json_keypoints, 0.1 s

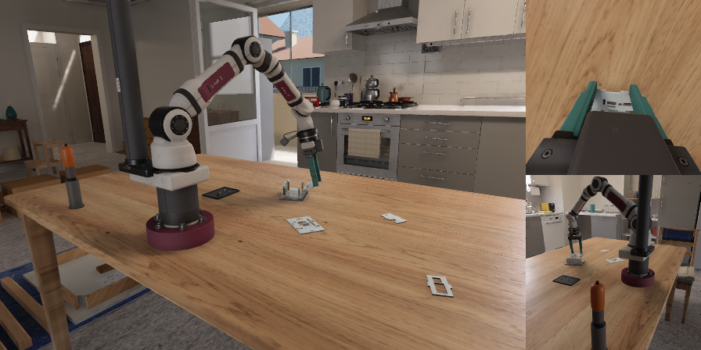R 480 -118 57, 7 -19 -98, -93 -37 1, 50. Camera -507 -701 372, 74 62 -25, 63 -77 -3
{"arm": {"points": [471.7, -94.6, 174.1, 512.6, -104.5, 56.4, 447.8, -130.6, 56.8]}}

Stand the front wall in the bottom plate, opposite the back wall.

{"arm": {"points": [471.7, -92.8, 159.6, 511.2, -103.2, 42.0, 449.6, -128.2, 42.3]}}
